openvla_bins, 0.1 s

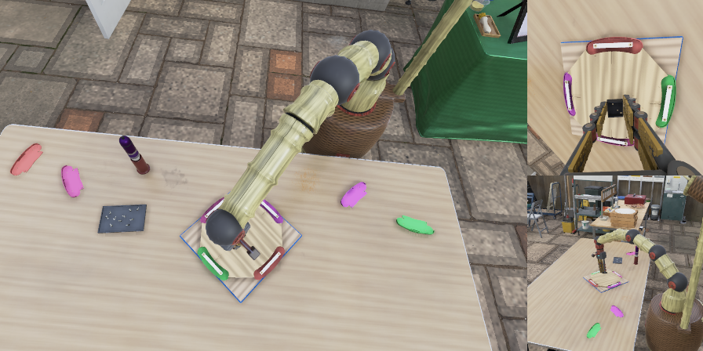R -78 194 872, 3 29 96, -65 73 -20, 32. Base. Camera 959, 8 -44 -89

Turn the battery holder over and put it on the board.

122 135 126 127 119 137 42 128 128 128
